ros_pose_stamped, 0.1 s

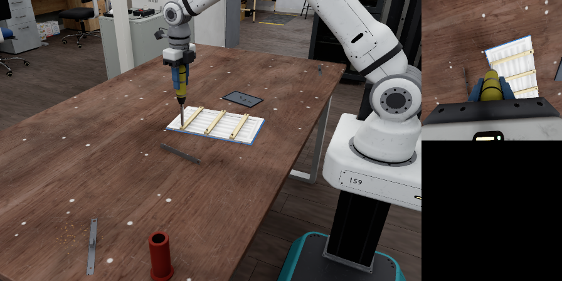R 36 -627 178, 0 -1 -100, -99 12 0, 34. Base. Camera 968 -45 603, -77 -39 -51, -45 89 0
pose: {position: {x: 0.0359, y: -0.6267, z: 0.1776}, orientation: {x: 0.663, y: -0.749, z: 0.002, w: 0.004}}
gripper: {position: 0.0344}
base: {forward: 0.0000, left: 0.0000, turn_left: 0.000}

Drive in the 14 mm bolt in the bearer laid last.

pose: {position: {x: 0.0358, y: -0.6277, z: 0.1750}, orientation: {x: 0.663, y: -0.749, z: 0.002, w: 0.005}}
gripper: {position: 0.0014}
